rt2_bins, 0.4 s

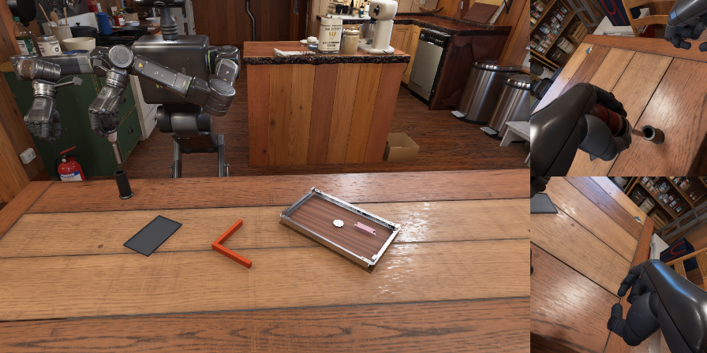R 426 -334 203, 0 0 -100, 100 0 0, 4, tips 18 33 106, 18 61 107, 7 44 74, -10 40 66, -21 39 60. L 456 -137 251, -8 -1 -100, -86 51 6, 26, tips 15 -26 124, 24 -65 125, 6 -69 125, -10 -43 56, -22 -42 51. Base. Camera 1376 307 658, -84 4 -54, 5 100 0

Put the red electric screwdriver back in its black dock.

0 128 128 128 128 128 128 243 128 128 128 128 128 128 128 128 128 128 128 128 128 128 128 128 127 123 129 129 128 227 128 128 128 128 128 128 128 128 128 128 128 128 128 128 128 128 128 128
